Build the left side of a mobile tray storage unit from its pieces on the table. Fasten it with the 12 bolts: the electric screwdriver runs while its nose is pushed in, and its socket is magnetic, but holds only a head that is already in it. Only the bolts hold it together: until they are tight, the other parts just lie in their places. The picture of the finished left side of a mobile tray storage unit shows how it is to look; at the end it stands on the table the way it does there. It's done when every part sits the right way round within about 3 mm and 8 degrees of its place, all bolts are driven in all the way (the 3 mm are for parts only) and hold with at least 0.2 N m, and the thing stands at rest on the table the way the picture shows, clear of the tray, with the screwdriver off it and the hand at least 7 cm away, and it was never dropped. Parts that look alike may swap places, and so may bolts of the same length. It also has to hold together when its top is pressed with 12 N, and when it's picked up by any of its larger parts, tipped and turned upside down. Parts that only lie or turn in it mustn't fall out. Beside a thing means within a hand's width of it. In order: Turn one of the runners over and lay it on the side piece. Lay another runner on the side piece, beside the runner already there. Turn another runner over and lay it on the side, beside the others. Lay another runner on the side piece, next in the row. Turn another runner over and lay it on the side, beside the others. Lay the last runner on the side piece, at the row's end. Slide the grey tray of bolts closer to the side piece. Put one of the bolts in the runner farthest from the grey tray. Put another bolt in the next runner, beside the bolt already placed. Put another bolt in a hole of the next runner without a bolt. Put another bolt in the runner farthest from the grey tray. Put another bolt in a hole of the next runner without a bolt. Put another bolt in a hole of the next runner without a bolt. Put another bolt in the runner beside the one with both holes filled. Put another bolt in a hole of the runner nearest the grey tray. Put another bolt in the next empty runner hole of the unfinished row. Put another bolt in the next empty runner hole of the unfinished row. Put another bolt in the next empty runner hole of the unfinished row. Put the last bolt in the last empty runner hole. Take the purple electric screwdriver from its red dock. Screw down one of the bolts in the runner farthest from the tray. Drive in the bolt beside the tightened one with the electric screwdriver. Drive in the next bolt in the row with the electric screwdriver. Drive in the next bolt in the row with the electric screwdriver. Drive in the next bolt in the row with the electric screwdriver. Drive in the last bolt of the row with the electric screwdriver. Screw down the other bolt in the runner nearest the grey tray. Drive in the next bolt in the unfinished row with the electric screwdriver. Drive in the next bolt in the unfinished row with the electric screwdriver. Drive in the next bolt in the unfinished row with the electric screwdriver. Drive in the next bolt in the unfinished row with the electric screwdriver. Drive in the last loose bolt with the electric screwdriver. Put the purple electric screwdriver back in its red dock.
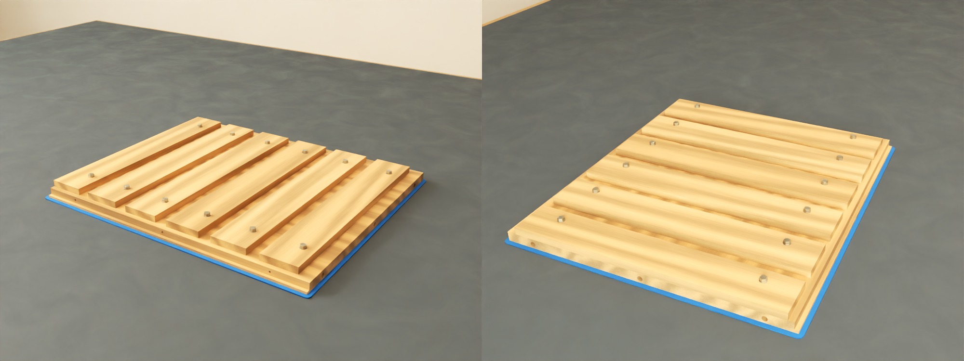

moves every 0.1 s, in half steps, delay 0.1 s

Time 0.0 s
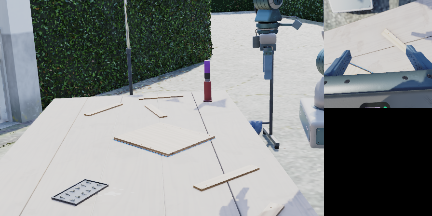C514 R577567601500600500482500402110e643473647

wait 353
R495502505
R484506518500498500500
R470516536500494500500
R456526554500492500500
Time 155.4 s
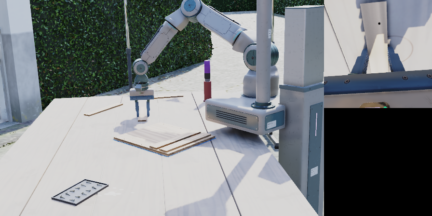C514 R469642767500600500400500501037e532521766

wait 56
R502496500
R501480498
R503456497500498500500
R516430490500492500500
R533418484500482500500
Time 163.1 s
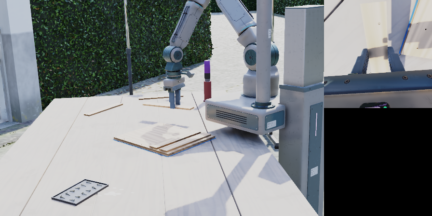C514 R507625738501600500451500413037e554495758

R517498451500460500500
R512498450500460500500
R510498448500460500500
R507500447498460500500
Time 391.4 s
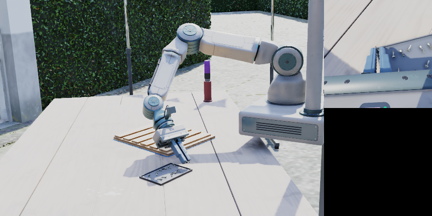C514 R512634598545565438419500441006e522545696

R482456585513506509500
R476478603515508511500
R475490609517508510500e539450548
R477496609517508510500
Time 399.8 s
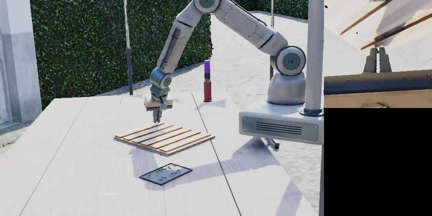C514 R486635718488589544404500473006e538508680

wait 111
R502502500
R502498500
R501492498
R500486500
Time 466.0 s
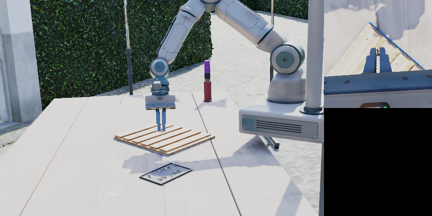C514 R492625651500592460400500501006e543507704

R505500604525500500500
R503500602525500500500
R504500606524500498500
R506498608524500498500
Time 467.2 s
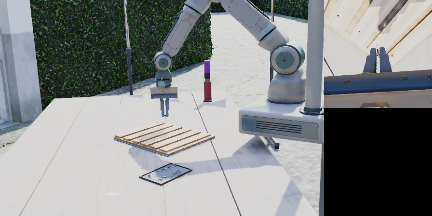C514 R496628710500600503400500502006e550500705

hold
hold
hold
hold
hold
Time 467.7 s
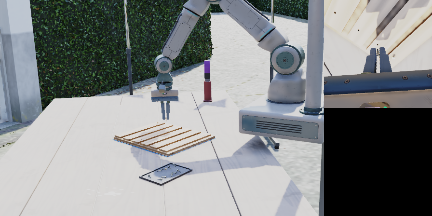C514 R496631711500600504400500501006e549502705

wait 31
R500506498498500500500
R499512496496500501500
R497518495496500501500
R497518495496500501500
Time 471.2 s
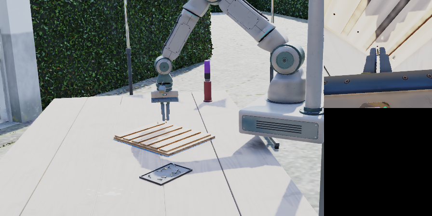C514 R496632710500600503400500501006e548502706

R497516497
R500512500498500500500
R502508501
R505504503
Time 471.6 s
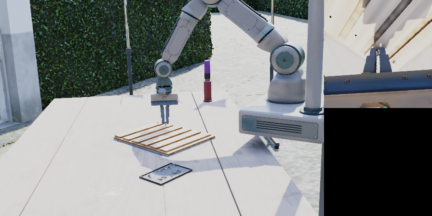C514 R495635710499600501400499501006e547505707

R508504506
R508504508
R506506507510500498500
R499504502522500499500
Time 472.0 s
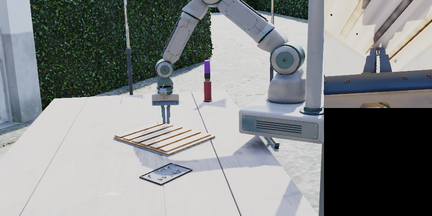C514 R496635710499600501400499501006e547504708

R498504499534500498500
R497504497539500499500
R499506494541500498500
R501506494541500500500
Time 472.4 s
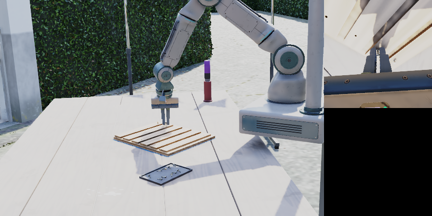C514 R496636710500597525400500501006e542504690

R501504496529500501500
R501504498513500501500
hold
R500500500
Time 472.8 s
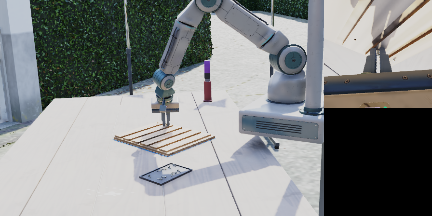C514 R496636709500591540400500502006e539507672

hold
hold
hold
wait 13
R500500500500500500515
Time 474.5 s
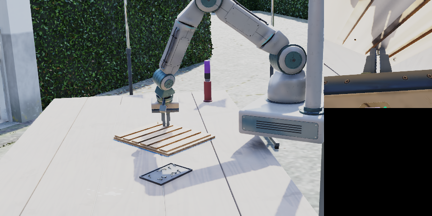C514 R496636709500591540400500501006e539507672

R500500500500500500510
hold
hold
R500490500
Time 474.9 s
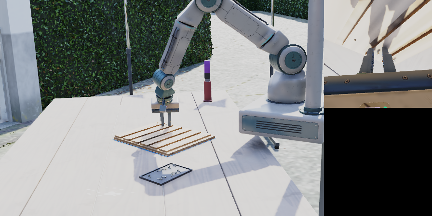C514 R496636709500591540400500501016e539507672

R499472496
R498456482494498499500
R497450453485496499500e536458528
R494460425477494499505
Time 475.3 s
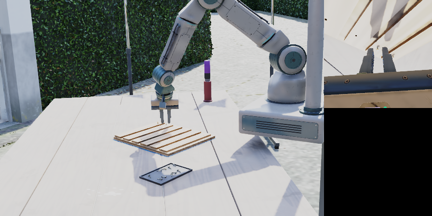C514 R496632708500592539400500501016e542504673

R491478403473490498500
R486492392469490499497
R484496386467490498500
R486494386467490498500
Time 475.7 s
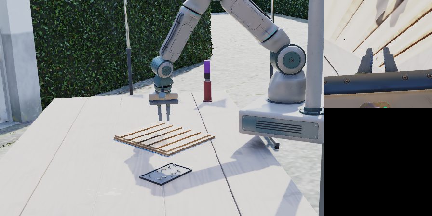C514 R494626690499597523400500495018e547498678

R489494389466488496500
R492494391466488496500e491510537
R490492393466490496500
R490492391466490496500
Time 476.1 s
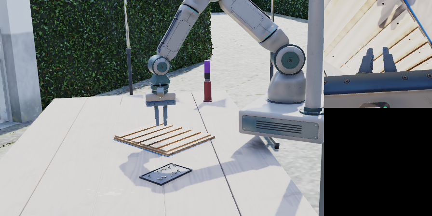C514 R492625668500600500401500487018e546499683

R489494389466490494500
R489496387466488494500
R485496388465488492500
R482498387467490492500
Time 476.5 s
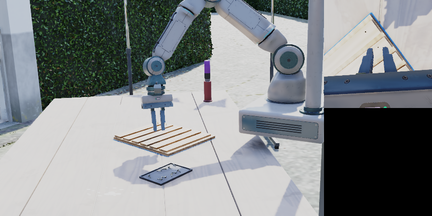C514 R490624646505597478402500480018e542504687

R483500391467490492500
R487502390467490492500e457568511
R488502392467490492500
R485504390467490492500
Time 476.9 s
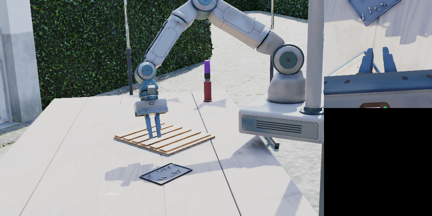C514 R487623623513590457404500472018e534515689

R483506391468490489500
R482508393468490489500
R484508393468490489500
R490518402471490491500
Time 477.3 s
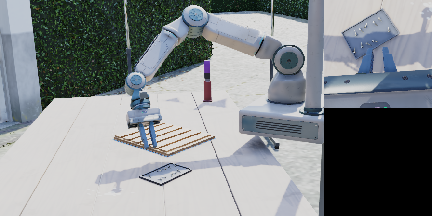C514 R483624601522577441406501465018e525532686

R494540419477492491500
R495556448484496494500
R500554473e488566486
R502538491
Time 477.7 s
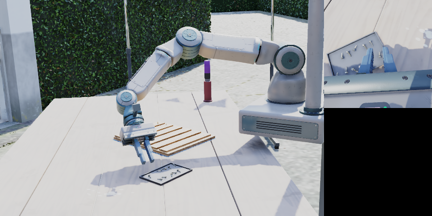C514 R482631585531565431408501460018e519550678

hold
R499504502
hold
hold
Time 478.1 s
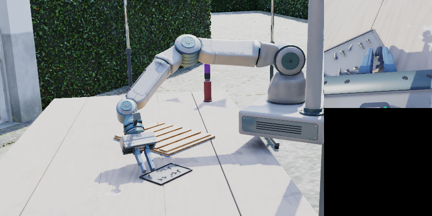C514 R482636584531564430408500460018e519555678

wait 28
R500500500500498500496
R502504500
R504506499500500500500
R504508499500500500506
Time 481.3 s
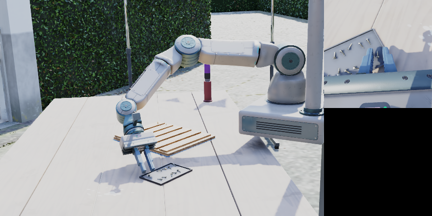C514 R482637584531564430409500459018e519555678

R504508499
R502510500500500500500
R502510501
R502508501
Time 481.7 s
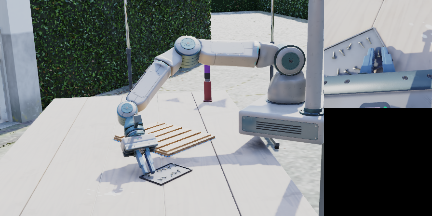C514 R482639583531564430409500460014e519556678

R502506501
R500504500
R498504500
R498506500
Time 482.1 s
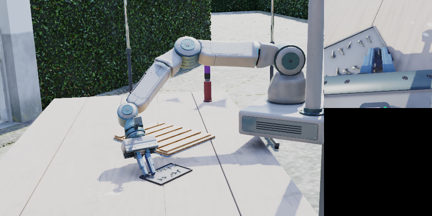C514 R482640584531564430408500460014e518557678

R500500500
hold
hold
hold
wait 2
